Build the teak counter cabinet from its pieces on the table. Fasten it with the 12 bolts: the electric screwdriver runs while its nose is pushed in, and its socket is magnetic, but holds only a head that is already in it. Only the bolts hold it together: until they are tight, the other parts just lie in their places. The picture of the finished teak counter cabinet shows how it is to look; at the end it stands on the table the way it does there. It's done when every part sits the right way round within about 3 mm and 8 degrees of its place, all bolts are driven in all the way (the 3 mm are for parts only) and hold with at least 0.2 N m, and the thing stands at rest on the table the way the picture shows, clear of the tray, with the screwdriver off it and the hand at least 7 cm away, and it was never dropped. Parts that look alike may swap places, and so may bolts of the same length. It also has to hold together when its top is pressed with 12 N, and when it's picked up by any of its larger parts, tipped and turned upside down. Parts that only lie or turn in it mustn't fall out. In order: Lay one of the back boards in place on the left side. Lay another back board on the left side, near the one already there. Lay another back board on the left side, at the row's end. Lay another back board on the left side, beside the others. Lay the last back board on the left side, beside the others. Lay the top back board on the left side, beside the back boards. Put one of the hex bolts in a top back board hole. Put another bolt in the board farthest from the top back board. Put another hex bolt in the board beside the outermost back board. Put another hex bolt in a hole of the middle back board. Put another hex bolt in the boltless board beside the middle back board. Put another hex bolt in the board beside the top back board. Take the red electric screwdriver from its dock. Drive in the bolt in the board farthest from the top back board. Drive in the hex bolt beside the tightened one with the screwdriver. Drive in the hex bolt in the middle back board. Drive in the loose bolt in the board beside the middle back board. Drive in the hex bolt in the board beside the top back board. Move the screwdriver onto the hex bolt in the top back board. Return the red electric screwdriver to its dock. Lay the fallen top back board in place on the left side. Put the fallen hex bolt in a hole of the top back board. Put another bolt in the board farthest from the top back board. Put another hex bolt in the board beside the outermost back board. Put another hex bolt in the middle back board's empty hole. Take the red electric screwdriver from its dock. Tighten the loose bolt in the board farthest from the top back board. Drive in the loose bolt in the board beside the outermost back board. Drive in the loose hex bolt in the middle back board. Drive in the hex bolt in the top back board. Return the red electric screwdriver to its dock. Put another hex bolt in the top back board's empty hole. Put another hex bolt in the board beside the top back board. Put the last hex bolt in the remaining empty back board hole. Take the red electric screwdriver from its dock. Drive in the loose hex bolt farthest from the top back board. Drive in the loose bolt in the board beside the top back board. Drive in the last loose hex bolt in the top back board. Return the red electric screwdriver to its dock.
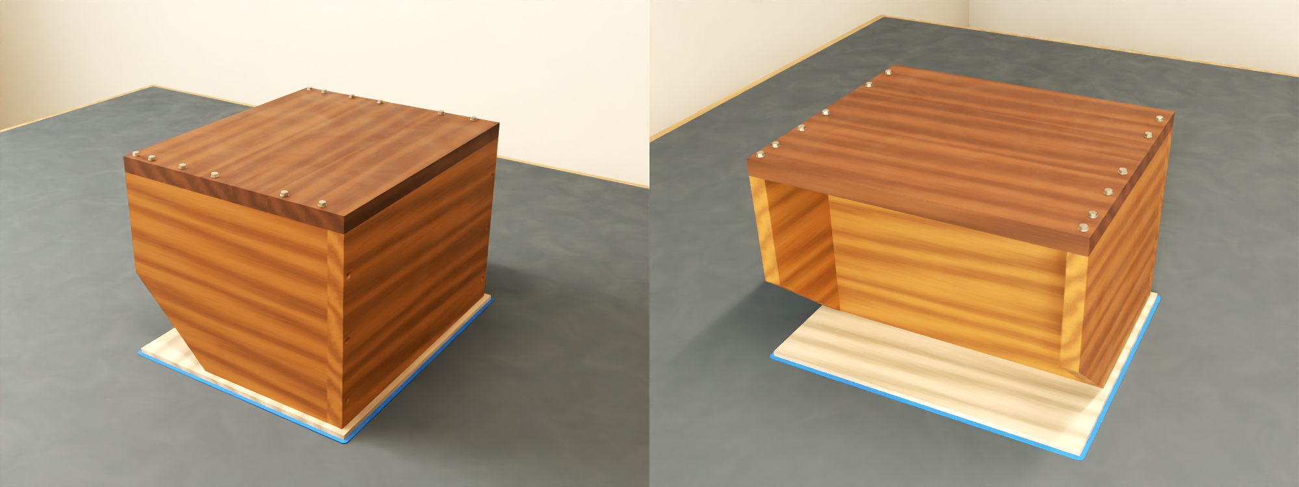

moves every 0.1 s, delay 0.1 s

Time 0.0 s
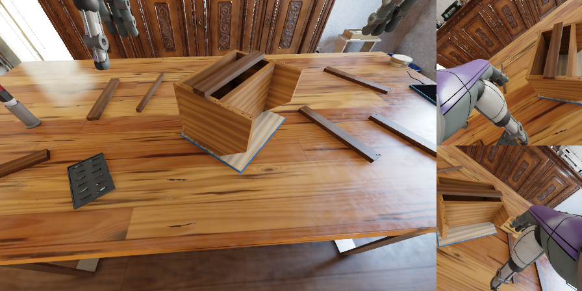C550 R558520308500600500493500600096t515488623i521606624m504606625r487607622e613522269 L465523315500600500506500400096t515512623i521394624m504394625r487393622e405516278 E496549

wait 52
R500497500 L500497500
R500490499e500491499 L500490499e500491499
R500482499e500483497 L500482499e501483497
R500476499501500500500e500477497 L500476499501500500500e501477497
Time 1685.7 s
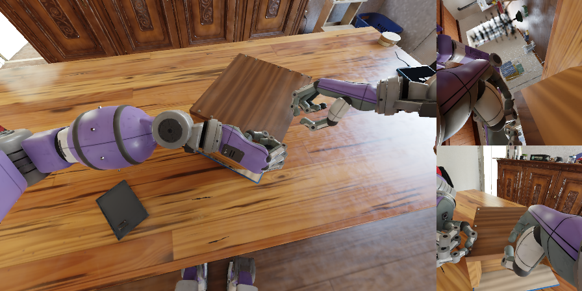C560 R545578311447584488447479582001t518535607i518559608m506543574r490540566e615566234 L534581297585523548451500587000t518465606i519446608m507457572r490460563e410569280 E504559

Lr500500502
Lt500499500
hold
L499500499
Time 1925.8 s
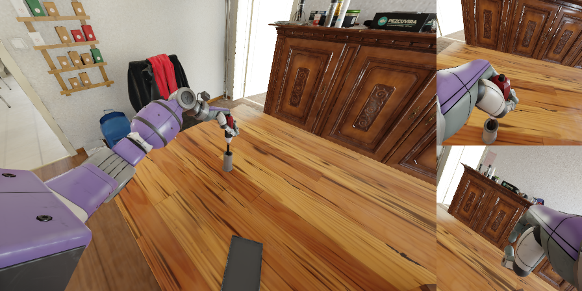C539 R635568277517585550546448572001t518535607i518559608m506543574r490540566e601572169 L516594381560572465454495411000t514458622i523454624m506452624r490456555e438575313 E532539

L500521500
L500519500
L499513500
L500506500
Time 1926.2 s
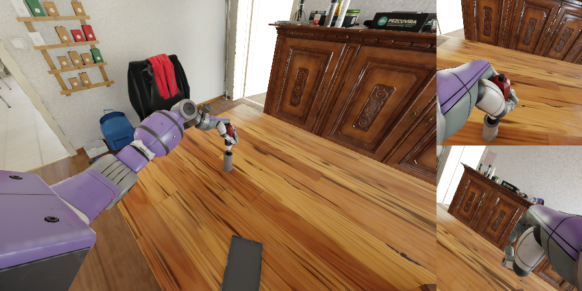C539 R635568277517585550546448572001t518535607i518559608m506543574r490540566e601572169 L516603380560572465454495411000t514458622i523454624m506452624r490456555e439578311 E532539

L500502500
hold
hold
hold
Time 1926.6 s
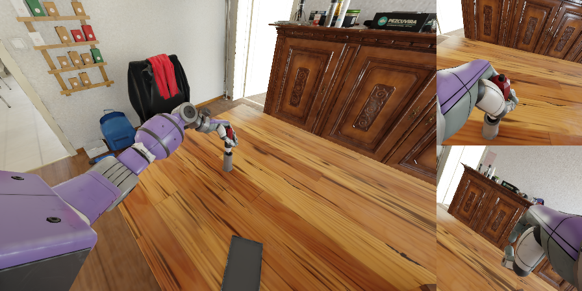C539 R635568277517585550546448572001t518535607i518559608m506543574r490540566e601572169 L516605380560572465454495411000t514458622i523454624m506452624r490456555e440579311 E532539

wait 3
L500500500
L500502500
L500504500
L500505500
L500504501
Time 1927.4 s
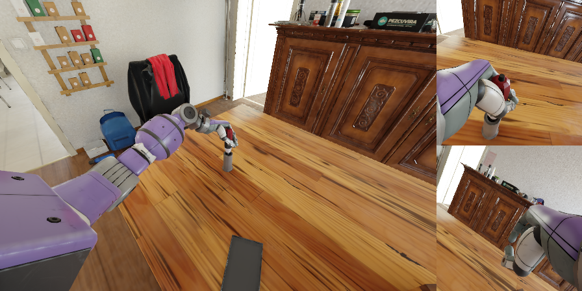C539 R635568277517585550546448572001t518535607i518559608m506543574r490540566e601572169 L516606381560572465454495411000t514458622i523454624m506452624r490456555e440579311 E532539

L499504500
L499504500
L500505500
L500504500
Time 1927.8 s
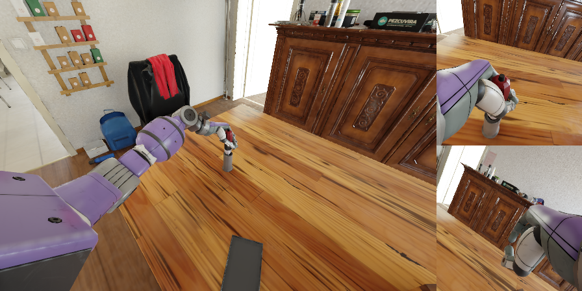C539 R635568277517585550546448572001t518535607i518559608m506543574r490540566e601572169 L516608381560572465454495411000t514458622i523454624m506452624r490456555e440580310 E532539

L500504500
L500504500
L500503500
L500502499
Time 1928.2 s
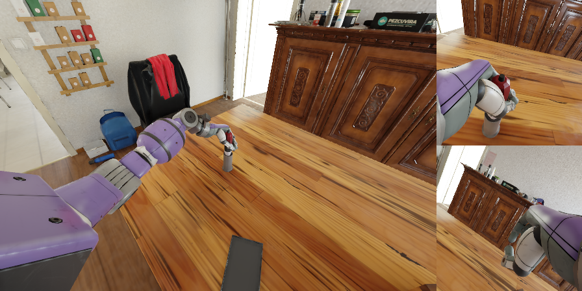C539 R635568277517585550546448572001t518535607i518559608m506543574r490540566e601572169 L516610381560572465454495411000t514458622i523454624m506452624r490456555e441580310 E532539

L500501499
hold
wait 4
L500501499t503483493i496511494m499508495
Lt501497499i499502499m500502499
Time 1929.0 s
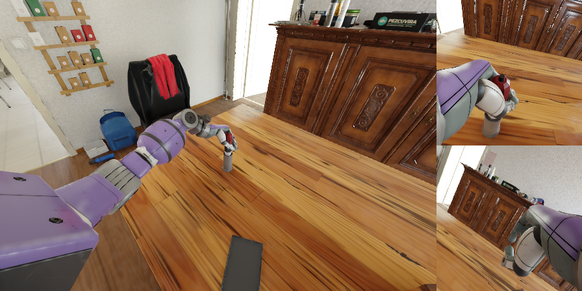C539 R635568277517585550546448572001t518535607i518559608m506543574r490540566e601572169 L516611381560572466454496411000t514458622i523454624m506452624r490456555e441580310 E532539

Lt500501500i500499500m500499500
Lt500501500i500499500
Lt500501500i500498500m500499500
Lt500502500i500498500m500498499
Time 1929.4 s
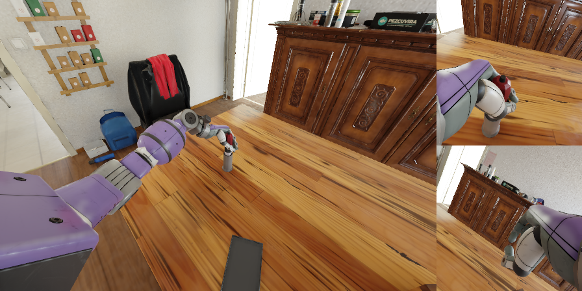C539 R635568277517585550546448572001t518535607i518559608m506543574r490540566e601572169 L516611381560572465454495411000t514461623i524452624m505450625r490456556e441580310 E532539

Lt500509500i501489501m501489499r500502502
Lt501517501i501483501m501483500r500502504
Lt501523501i501479501m501476499r500503509
Lt501521501i500480501m500479501
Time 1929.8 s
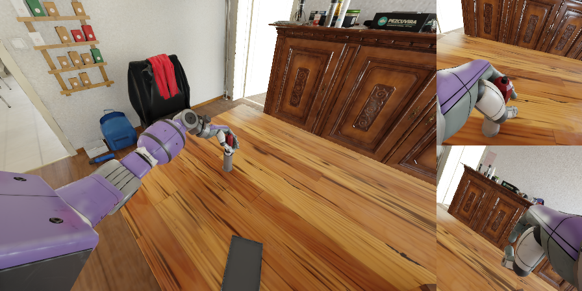C539 R635568277517585550546448572001t518535607i518559608m506543574r490540566e601572169 L516611381560572465454495411020t515473623i524439625m506436624r490458559e441580310 E532539

Lt500514501i499483501m500485501r500501506
Lt500506500i499489500r500500503
Lt500501500r500500503
Lt500499500
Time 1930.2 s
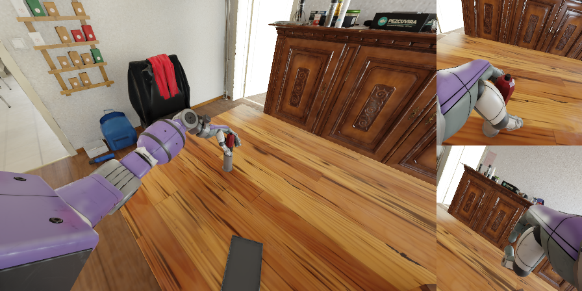C539 R635568277517585550546448572001t518535607i518559608m506543574r490540566e601572169 L516611381560572465454495411056t515490624i524419626m507418625r490460565e441580310 E532539

Lr500500503
L501501500499500500500
hold
Lr500499501
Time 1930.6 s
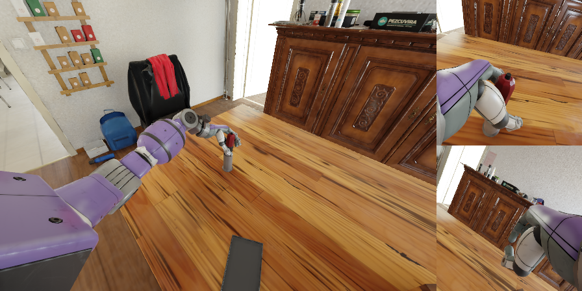C539 R635568277517585550546448572001t518535607i518559608m506543574r490540566e601572169 L516611381560572465454495411056t515489624i524418625m507417625r490460567e441580310 E532539

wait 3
Lr501500500
hold
L498500501
L495500502
L489498506r499500500
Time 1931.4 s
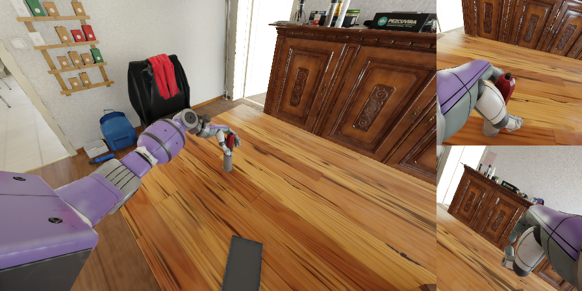C539 R635568277517585550546448572001t518535607i518559608m506543574r490540566e601572169 L515611381560572465454495411056t515489624i524418625m507417625r491460566e441580310 E532539

L483497509
L480494510
L480491510
L483482509
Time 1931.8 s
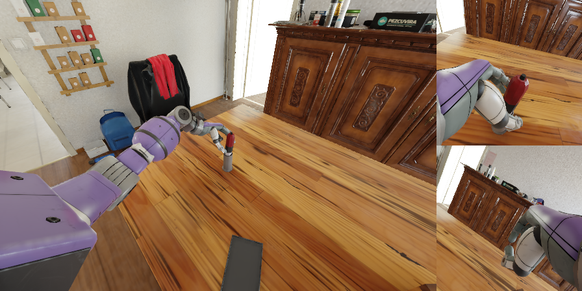C539 R635568277517585550546448572001t518535607i518559608m506543574r490540566e601572169 L509610384560572465454495411056t515489624i524418625m507417625r490460566e440578311 E532539

L487472507
L490465505
L493461503e490483507
L494463503
